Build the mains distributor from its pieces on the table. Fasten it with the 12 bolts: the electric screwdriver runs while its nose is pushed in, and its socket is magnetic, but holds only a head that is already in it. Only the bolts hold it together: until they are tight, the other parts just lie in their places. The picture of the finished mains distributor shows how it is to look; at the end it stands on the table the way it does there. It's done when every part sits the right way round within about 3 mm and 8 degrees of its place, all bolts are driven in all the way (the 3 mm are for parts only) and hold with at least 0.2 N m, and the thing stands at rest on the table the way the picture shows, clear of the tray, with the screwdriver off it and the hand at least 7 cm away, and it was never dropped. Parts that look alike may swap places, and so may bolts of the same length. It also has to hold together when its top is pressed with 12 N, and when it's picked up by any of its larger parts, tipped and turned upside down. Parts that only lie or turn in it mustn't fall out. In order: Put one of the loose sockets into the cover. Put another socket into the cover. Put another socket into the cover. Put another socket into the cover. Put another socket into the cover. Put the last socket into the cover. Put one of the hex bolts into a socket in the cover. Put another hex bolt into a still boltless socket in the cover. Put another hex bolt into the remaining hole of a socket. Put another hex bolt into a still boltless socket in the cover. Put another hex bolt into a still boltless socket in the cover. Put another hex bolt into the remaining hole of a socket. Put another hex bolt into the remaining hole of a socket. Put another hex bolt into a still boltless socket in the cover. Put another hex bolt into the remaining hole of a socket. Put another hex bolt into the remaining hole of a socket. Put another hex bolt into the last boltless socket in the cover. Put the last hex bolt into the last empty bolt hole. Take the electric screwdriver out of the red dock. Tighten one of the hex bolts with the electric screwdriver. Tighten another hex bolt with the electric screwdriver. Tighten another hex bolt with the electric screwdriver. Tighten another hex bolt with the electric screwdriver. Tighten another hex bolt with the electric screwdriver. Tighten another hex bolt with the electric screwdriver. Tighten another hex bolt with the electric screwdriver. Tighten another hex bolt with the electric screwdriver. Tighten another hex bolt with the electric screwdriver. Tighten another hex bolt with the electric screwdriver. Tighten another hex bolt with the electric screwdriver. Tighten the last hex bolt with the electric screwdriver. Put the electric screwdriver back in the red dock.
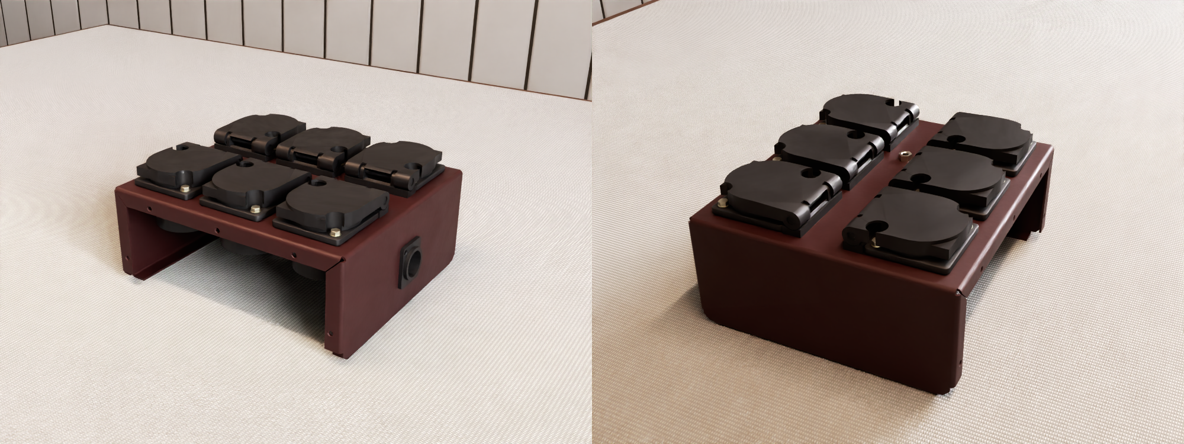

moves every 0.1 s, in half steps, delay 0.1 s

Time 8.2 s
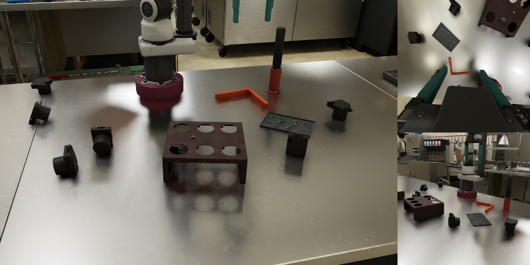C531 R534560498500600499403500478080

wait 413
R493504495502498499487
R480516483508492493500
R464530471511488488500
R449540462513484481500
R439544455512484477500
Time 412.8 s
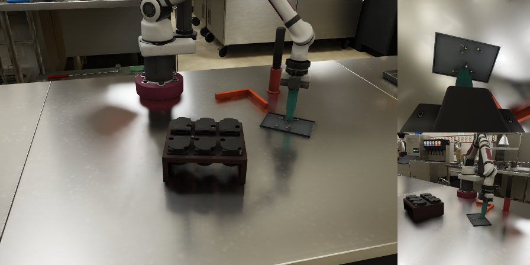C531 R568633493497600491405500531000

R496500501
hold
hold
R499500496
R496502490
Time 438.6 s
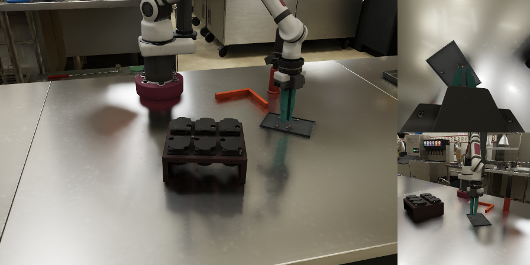C531 R563628481504600492411500453009

R500510500
R499508498
hold
R500502500
hold
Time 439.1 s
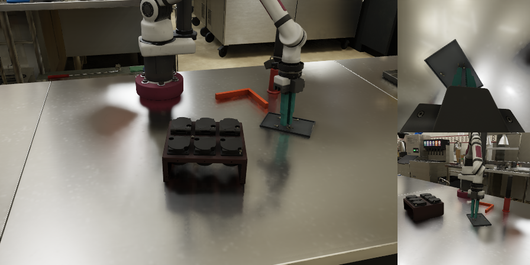C531 R563630481504600492412500453009

R500500500
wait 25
R498502507500504500500
R496504517500508500500
R496508514
R498512507500504500500
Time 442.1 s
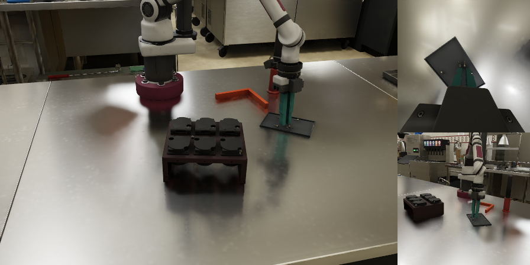C531 R563631483504600491410500456009

R498510501
R499504498500500500500
R499500496
R502498493
R502500490
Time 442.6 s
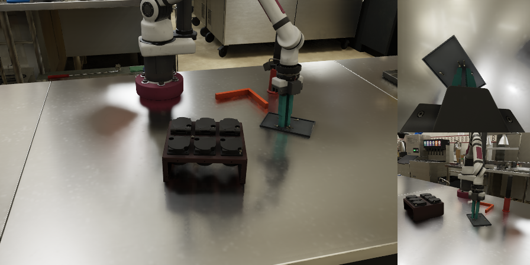C531 R563632483504600491410500456009

R504502489
R503504492
hold
R500502500
hold
hold
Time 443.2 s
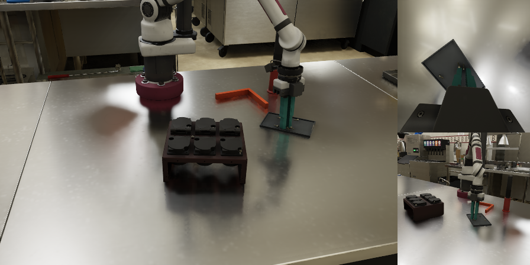C531 R563633481504600491410500456009

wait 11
R500502500500500500503
R500502500500500500503
R500502500500500500503
R500502500500500500496
hold
hold
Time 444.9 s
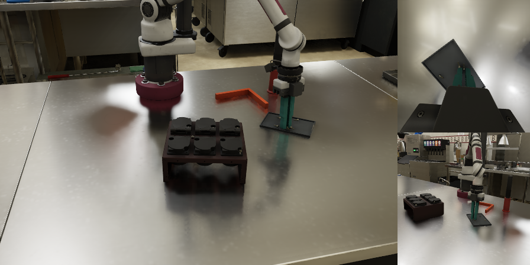C531 R563633481504600492410500456007

hold
R500502500500500500497
hold
hold
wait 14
R499496498
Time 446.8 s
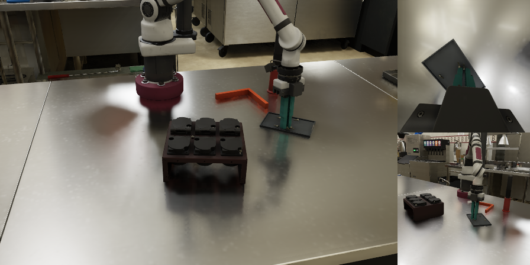C531 R563633481504600492410500456006

R496484495500498503500
R488470489501492507500
R474462480503484516500
R458456467504476523500
R444450456505468533500
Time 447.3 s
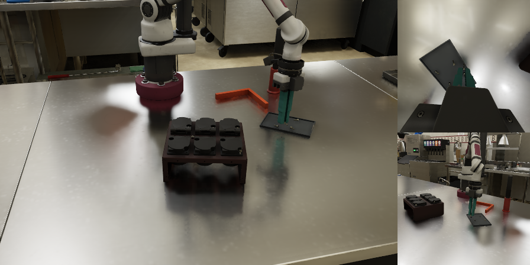C531 R556623476492599493418490444006

R433448447507460539500
R427450444508458543500
R426450442510458545500
R425448441510458545500
R423448439510460545500
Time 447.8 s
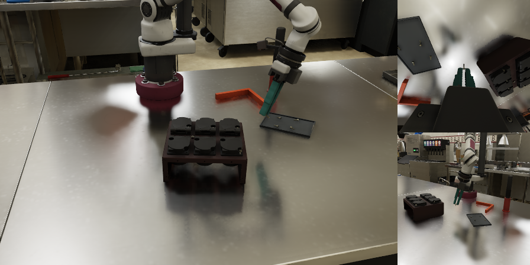C531 R539610462462592493448472419006

R426452439510460545500
R429460437511462546500
R428468435512462548500
R428478435514464549500
R428490435516466549500
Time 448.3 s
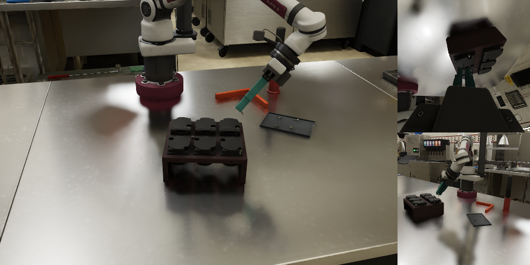C531 R520600445432571485491471405006

R428498435516468549500
R428504438518468551500
R435506443518470548500
R444510448515474542500
R458514457513480534500
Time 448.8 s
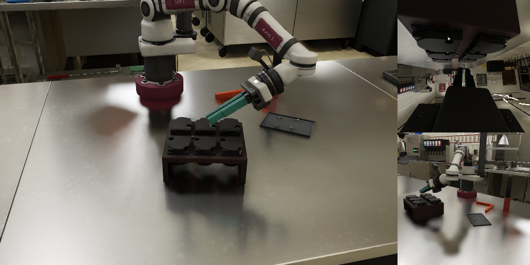C531 R501602429412540473526493404006

R472518471510486523500
R486518483505492515500
R493514492
R497508497
R499506498500498500500
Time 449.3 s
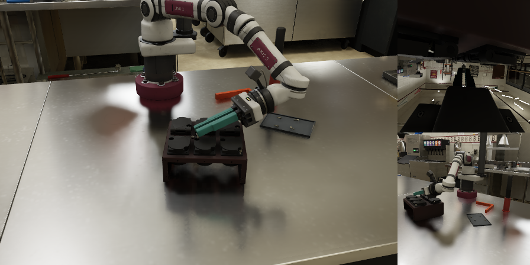C531 R498605426410532470531499405006

R500506500
hold
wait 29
R500502500
R498506501500500503500
R498510501
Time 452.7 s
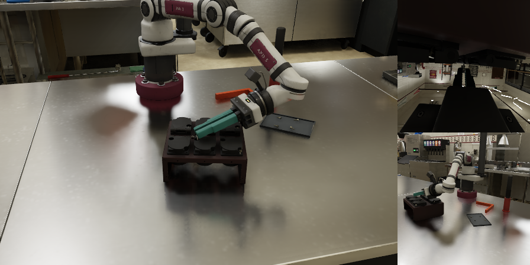C531 R498606426410532470532499405006

R498512501
R500508500
hold
hold
hold
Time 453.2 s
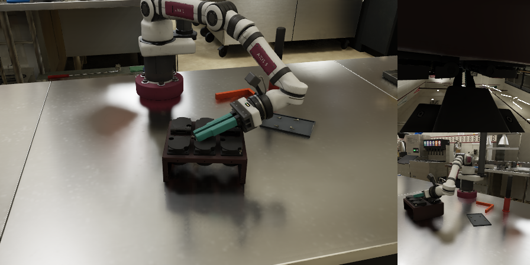C531 R498608426410531469532499405006

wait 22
R498500501
hold
R498500501500500500508
hold
hold
hold
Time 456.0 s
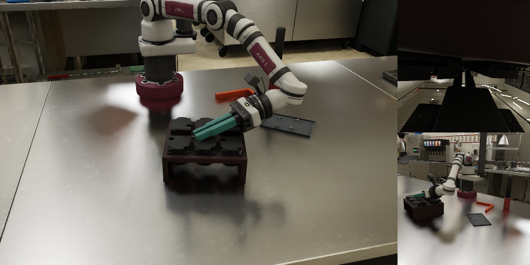C531 R498608426410531469532499405006

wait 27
R500498500499500498500
hold
R500500500499500498500
hold
hold
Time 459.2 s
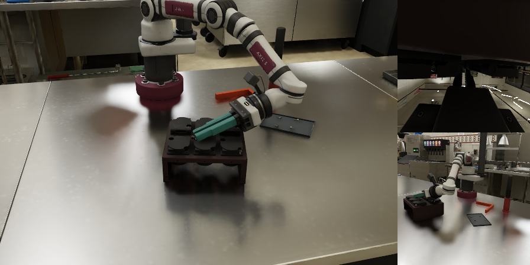C531 R498608426410532469532498405006

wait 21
R500500500500500500515
R500500500500500500504
hold
hold
hold
hold
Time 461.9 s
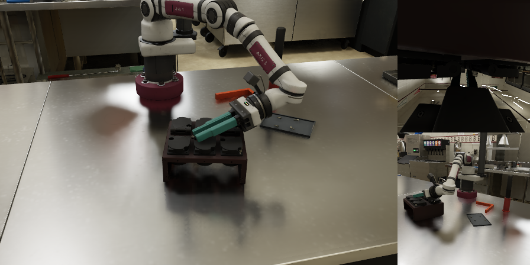C531 R498608426410532469532498405010

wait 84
R507492505499502496500
R516484512498504491500
R529480528496510483500
R541480544495514473500
R557484559494520463500
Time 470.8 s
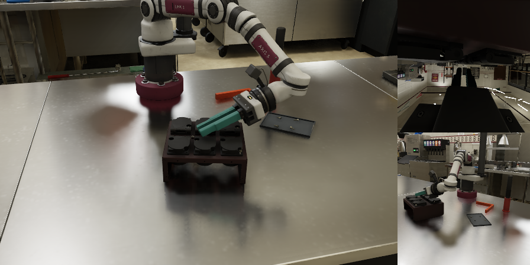C531 R502605431412540472527493404010

R570486572490524455500
R577492576491528453500
R578502578494528450500
R578514575492530448500
R580524571494532450500
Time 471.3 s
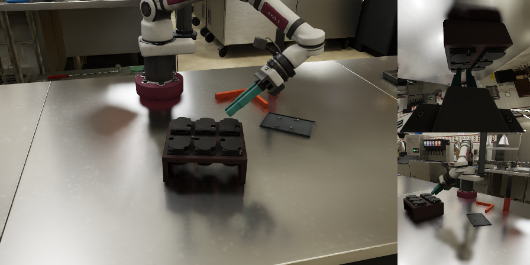C531 R523604451434574486496477403010

R583534568494532450500
R585542564494532450500
R585546561495532449500
R586546560495532449500
R586546560496534450500
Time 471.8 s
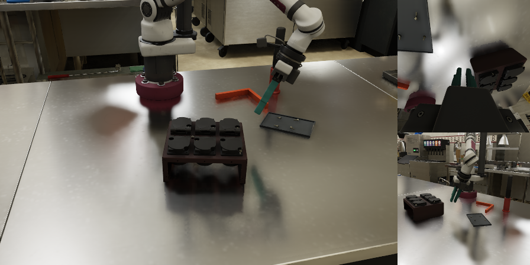C531 R545615468469595493460481410010

R588544559496534450500
R579542551496530456500
R567542540498526462500
R548538527499520472500
R531532518500512482500
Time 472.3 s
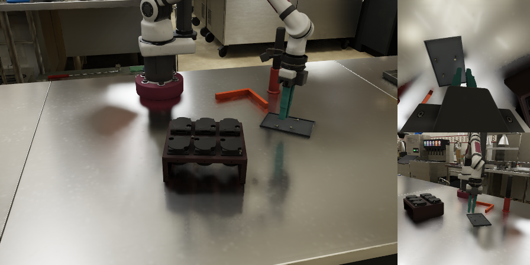C531 R563625479500600494436496423010

R516522510499506490500
R505512503
R500508500500500497500
R499506498
R499504498
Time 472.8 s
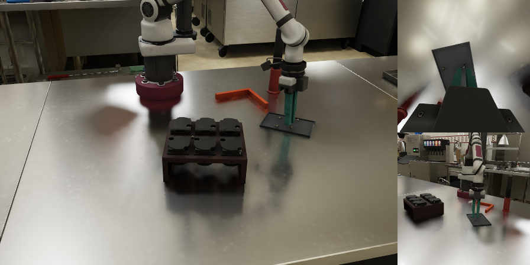C531 R566630481507600493433499426010

hold
hold
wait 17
R503506500
R503512500500496500500
R503514500
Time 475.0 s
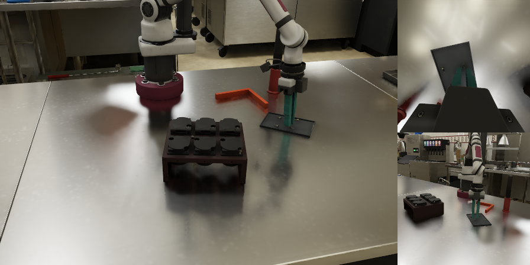C531 R566631481507600493433500425010

R500512500500498500500
R500508500
hold
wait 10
R498500501500498500500
R497496500500496500500
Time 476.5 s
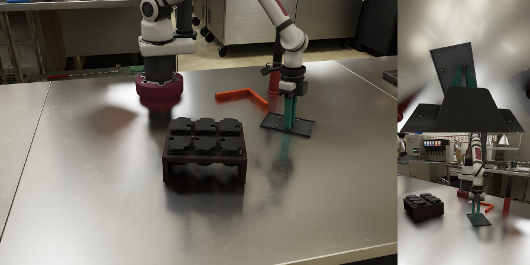C531 R566633481507600494435500424010

hold
R499502498
R500506500
hold
R500502500
